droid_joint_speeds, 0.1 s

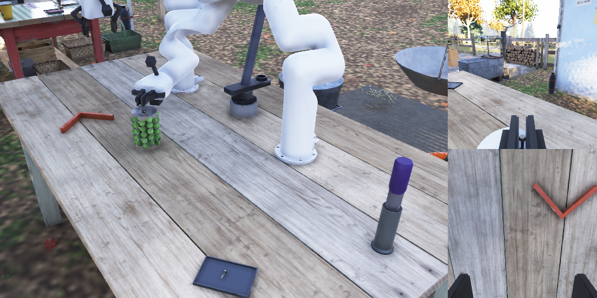R joints 70 -51 -46 132 -33 89 -52, 381 -309 291, 0 0 -100, 100 0 0, 89. L joints 100 45 -28 107 -56 92 144, 387 -10 147, 76 65 2, 65 -76 1, 6. Camera 860 1068 644, -50 -70 -51, -81 59 0

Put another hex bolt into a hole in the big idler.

[0.00, 0.00, 0.00, 0.00, 0.00, 0.00, 0.00, 0.00, -0.02, 0.04, 0.00, -0.04, 0.00, -0.01, 0.00, 0.93]
